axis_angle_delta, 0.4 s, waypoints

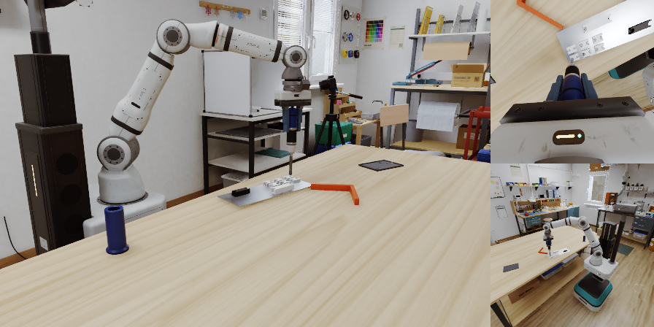R 437 -421 945, 0 0 -100, -88 47 0, 33. Base. Camera -614 -1079 1147, 75 61 -25, 63 -78 0

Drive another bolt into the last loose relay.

position: 0.0 0.0 -0.3; gripper: 0.0
base: 0.0 0.0 0.0
